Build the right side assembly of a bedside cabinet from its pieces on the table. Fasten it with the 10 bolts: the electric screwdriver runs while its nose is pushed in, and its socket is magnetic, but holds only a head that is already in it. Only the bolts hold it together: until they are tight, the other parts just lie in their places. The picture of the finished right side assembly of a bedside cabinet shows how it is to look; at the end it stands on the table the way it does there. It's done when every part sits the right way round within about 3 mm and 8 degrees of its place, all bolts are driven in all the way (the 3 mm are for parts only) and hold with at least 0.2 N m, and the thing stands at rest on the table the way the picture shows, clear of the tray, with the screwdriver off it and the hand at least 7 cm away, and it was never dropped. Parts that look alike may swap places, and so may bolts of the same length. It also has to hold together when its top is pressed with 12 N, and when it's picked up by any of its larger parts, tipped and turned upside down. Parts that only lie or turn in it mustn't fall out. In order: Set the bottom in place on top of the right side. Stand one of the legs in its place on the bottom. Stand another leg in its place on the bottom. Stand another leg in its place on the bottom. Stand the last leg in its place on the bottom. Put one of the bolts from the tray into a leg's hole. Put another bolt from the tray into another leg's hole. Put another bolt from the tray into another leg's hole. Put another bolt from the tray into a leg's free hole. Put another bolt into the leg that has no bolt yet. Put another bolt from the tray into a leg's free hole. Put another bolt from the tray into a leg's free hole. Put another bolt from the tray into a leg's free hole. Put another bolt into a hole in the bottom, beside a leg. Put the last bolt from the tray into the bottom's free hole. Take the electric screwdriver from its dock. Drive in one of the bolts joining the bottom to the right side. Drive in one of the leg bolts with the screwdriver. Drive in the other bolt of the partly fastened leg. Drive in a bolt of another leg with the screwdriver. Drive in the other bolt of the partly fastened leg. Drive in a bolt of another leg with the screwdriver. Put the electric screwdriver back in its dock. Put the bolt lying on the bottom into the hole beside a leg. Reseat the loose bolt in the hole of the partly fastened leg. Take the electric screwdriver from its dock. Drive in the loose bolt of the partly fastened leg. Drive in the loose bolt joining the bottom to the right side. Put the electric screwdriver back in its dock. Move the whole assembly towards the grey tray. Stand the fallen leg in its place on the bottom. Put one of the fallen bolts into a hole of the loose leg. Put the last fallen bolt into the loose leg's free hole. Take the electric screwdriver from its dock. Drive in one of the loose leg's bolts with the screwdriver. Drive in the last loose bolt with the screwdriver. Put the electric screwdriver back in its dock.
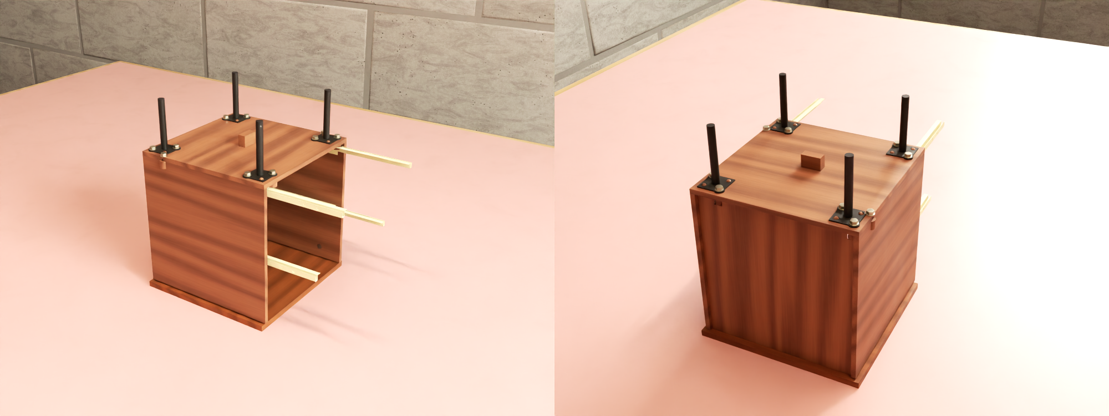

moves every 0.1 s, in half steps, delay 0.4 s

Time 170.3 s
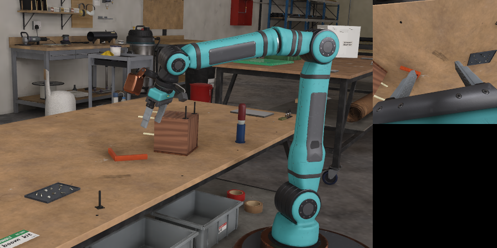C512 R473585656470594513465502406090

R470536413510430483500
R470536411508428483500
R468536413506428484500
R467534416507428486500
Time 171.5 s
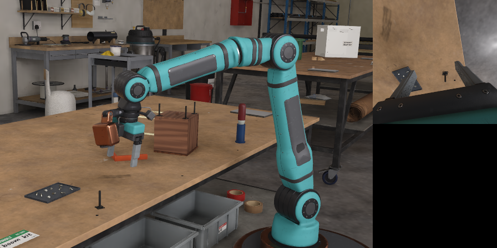C512 R454605611488599505582513445090

R473532433497438490500
R479522446496450493500
R487512466497470497500
R493504483498484499500
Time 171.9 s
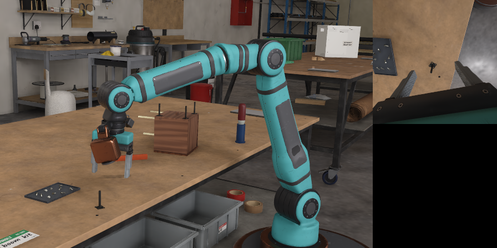C512 R448611596495600503599506485090

hold
hold
hold
hold
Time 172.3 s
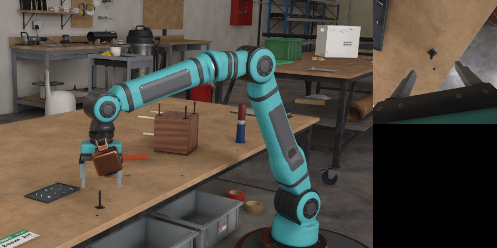C512 R443616586499600500598501518090

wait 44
R504498501500496500500
R507498502500486500500
R507498504500470500500
R508496506500454500500
R509496510500442500500
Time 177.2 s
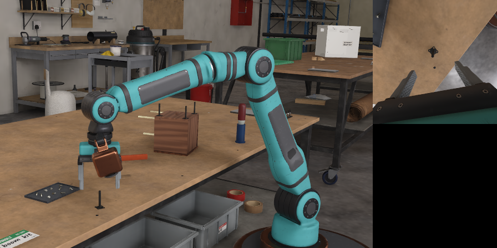C512 R443616585499600500598501520090

R511496511500436500500
R513496511500434500500
R513498511500436500500
R511498509500442500500
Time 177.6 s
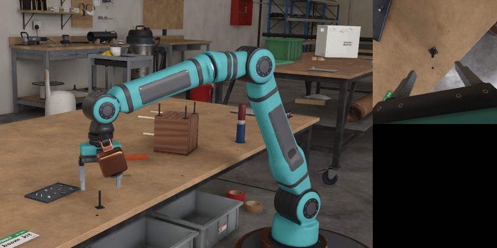C512 R444616586499600500594501534090

R508498508500454500500
R505498505500468500500
R505498503
hold
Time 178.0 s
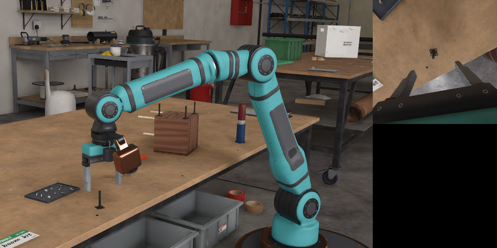C512 R445616588499600500574501567090

R502496501
hold
hold
hold
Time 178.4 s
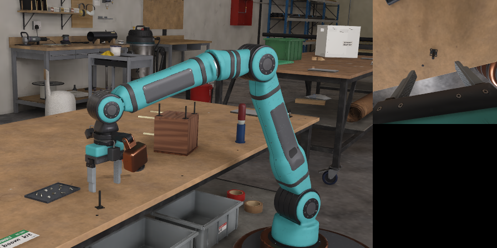C512 R446616589500600499557501582090

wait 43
R497502505501500502460
R483516513501500502460
R472530520499500502460
R476540517498500501460
R489538511500500500469
R499522504
